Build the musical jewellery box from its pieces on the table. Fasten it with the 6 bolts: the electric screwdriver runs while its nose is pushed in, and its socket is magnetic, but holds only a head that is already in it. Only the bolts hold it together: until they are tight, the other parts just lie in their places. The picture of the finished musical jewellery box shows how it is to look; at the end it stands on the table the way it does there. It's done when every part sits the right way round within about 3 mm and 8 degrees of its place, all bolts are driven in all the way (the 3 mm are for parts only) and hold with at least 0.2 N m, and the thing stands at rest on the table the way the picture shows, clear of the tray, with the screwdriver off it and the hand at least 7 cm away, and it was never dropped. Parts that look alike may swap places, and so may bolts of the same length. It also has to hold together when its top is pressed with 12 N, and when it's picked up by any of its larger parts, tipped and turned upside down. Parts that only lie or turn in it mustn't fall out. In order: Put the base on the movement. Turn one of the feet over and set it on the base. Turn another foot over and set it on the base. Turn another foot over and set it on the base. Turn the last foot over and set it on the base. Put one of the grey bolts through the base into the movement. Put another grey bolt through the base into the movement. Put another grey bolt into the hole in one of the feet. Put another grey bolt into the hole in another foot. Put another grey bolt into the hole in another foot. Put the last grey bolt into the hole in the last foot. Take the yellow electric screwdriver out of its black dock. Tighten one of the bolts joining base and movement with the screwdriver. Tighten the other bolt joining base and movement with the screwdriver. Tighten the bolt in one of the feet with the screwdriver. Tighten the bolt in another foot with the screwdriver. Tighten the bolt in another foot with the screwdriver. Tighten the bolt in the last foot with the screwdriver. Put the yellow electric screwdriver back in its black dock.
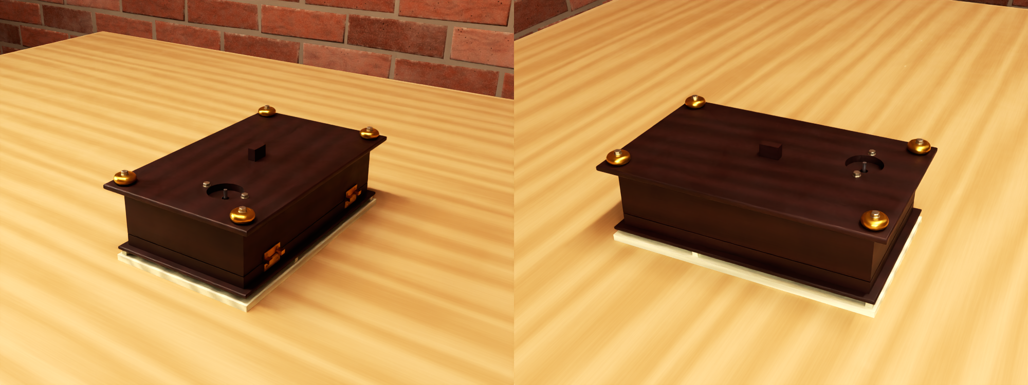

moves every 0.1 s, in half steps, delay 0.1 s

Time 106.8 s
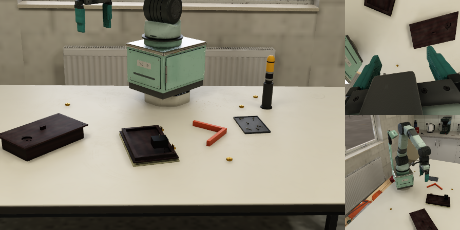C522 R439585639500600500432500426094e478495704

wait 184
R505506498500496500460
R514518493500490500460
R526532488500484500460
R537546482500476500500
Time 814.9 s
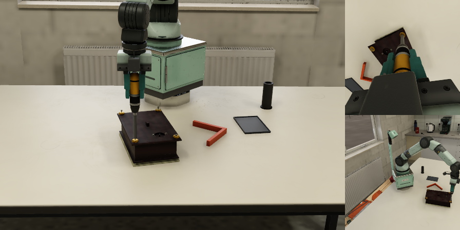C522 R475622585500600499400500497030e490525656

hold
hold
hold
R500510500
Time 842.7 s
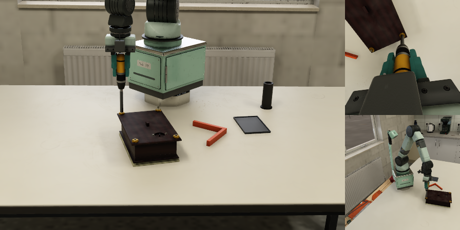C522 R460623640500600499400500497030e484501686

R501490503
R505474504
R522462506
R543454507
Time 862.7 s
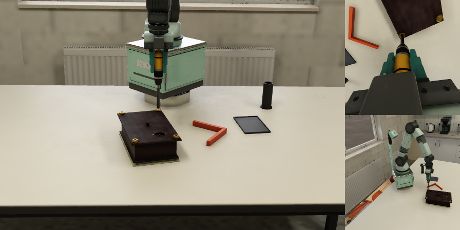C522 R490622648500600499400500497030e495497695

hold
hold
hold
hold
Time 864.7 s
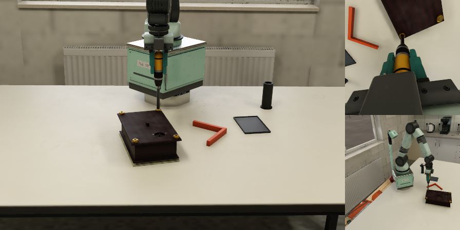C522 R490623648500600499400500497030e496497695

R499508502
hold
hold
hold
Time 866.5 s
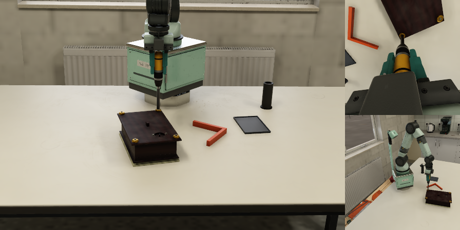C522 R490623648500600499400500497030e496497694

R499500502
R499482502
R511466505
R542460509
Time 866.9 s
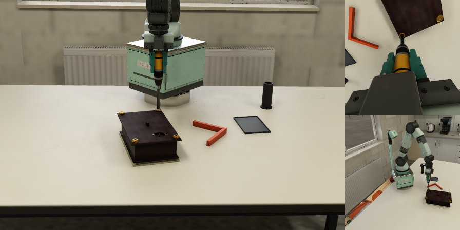C522 R490622648500600499400500497030e497497696

R574464511
R593480513
R601492517
R604494523
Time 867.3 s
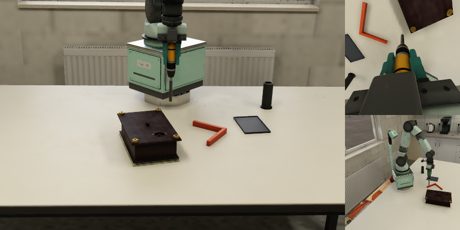C522 R504615651500600499400500497030e500494704

R603490531
R599486538
R597486542
R595488543
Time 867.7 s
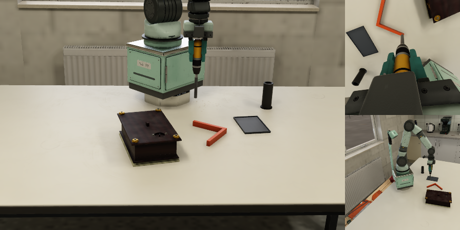C522 R525614657500600499400500497030e505494707

R593492547
R591492550
R593492556
R591494556
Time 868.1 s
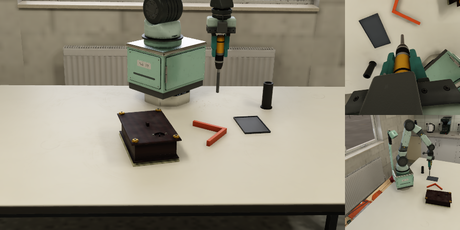C522 R545612667500600499400500497030e509494711

R593494560
R589492560
R589490560
R583492562
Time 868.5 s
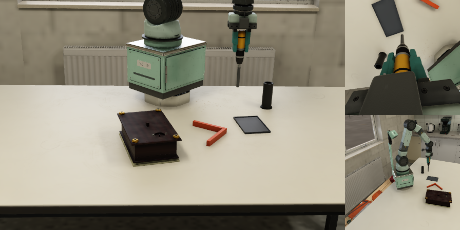C522 R565611680500600500400500497030e516495713

R584494566
R580494569
R577492575
R569492579
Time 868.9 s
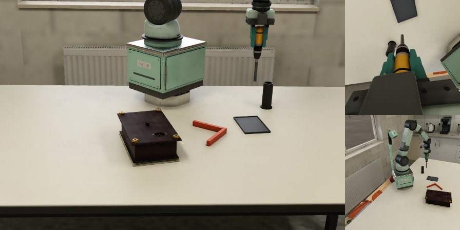C522 R582609694500600500400500497030e524497715

R563496581
R553508570
R538520551
R519528525
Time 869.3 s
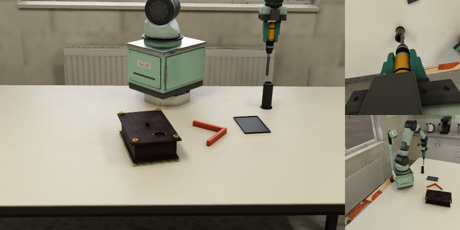C522 R595609710500600500400500497030e532500719

R505526507
hold
R498502499
hold
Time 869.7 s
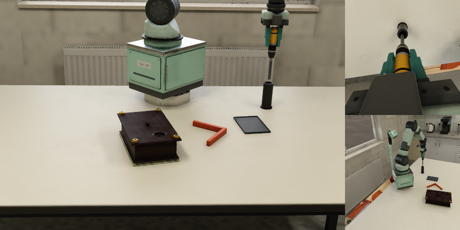C522 R598614713501600500400501497030e536502720

hold
hold
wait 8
R500502500
R502516501
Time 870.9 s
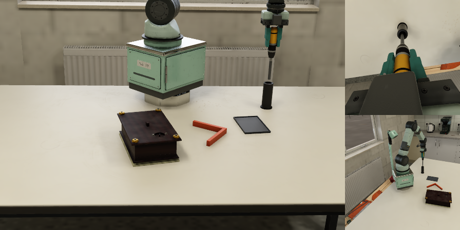C522 R598614713501600500400501497030e536502720

R500528500
R499532502
R499534502
R501540503
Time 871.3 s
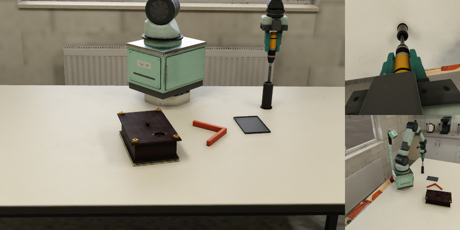C522 R598620713501600500400501497030e539504719

R499548502
R499550502
R498552499
R498552499
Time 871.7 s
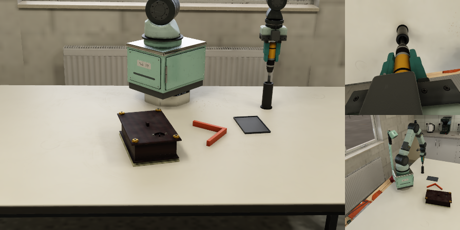C522 R598630714501600500400501497030e545508719

R499548497
R501536498
R500524500
R500514500
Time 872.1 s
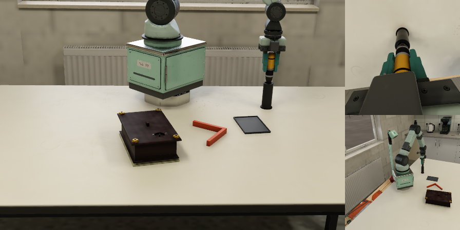C522 R598640713501600500400501497030e551513718

R498510499
R498510499
R498510499
hold
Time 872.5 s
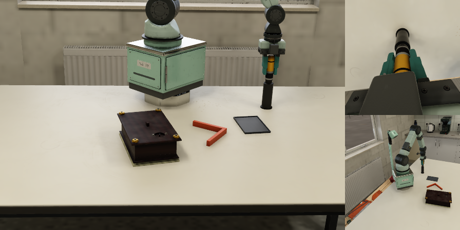C522 R598642713501600500400501497030e553514717

hold
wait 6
R498502499499500502520
hold
hold
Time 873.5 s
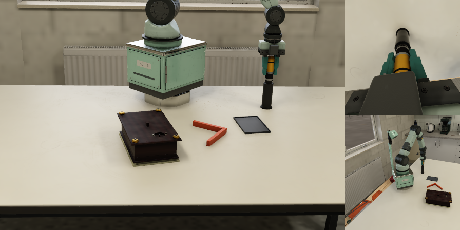C522 R598643713501600500400501497030e554515717

hold
hold
hold
R500496500
R500480500
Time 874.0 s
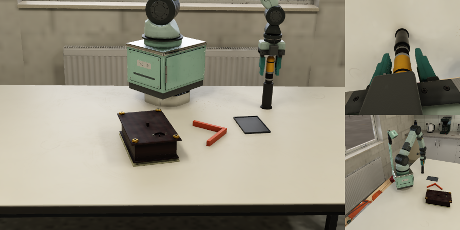C522 R597643713500600500400500497050e554515717

R500458500
R500438500
R500424500e451462501
R501420498
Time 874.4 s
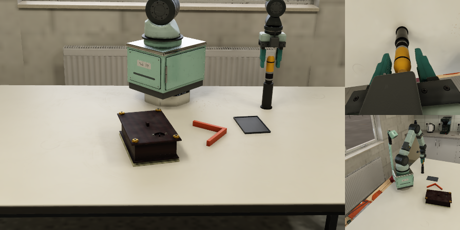C522 R597633713501600500400501497050e549511718

R501428498
R502444501
R500462500
R499480502
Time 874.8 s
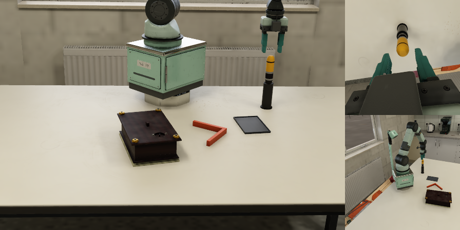C522 R598619713501600500400501497050e539504719

hold
R500500500
hold
hold
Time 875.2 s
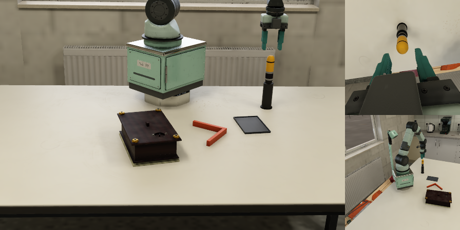C522 R597617713500600500400500497050e538503719

hold
hold
hold
hold
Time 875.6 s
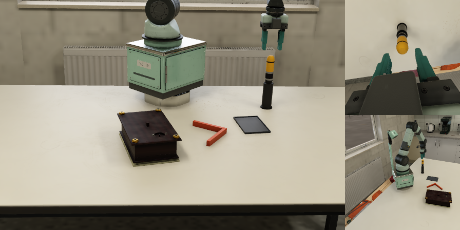C522 R597618713500600500400500497050e538503719

hold
hold
hold
hold
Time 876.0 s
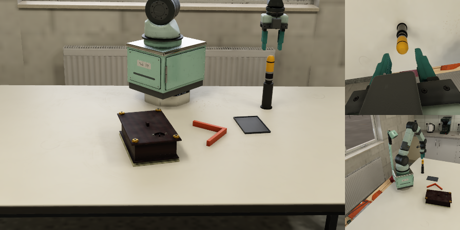C522 R597618713500600500400500497050e538503719

done
